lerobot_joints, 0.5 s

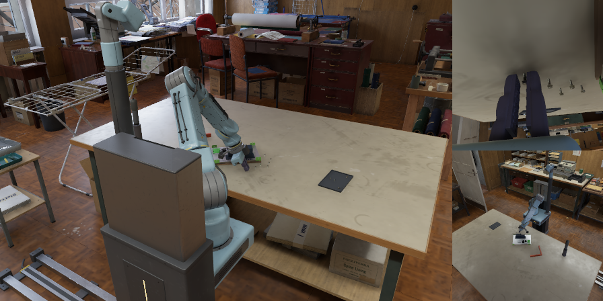R joints -53 48 -39 114 -3 31 81, 515 112 778, 16 -41 -90, 94 35 1, 9. Torso joints 432. Base. Camera -696 -570 1543, 75 49 -44, 54 -84 -2
{"j1.pos": -52.7, "j2.pos": 47.7, "j3.pos": -39.4, "j4.pos": 114.4, "j5.pos": -3.3, "j6.pos": 30.6, "j7.pos": 81.0, "grip.pos": 12, "t1.pos": 431.9, "forward.pos": 0.0, "left.pos": 0.0, "turn_left.pos": 0.0}

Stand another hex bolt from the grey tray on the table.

{"j1.pos": -52.8, "j2.pos": 47.4, "j3.pos": -39.6, "j4.pos": 114.0, "j5.pos": -3.6, "j6.pos": 31.3, "j7.pos": 80.7, "grip.pos": 18, "t1.pos": 432.0, "forward.pos": 0.0, "left.pos": 0.0, "turn_left.pos": 0.0}
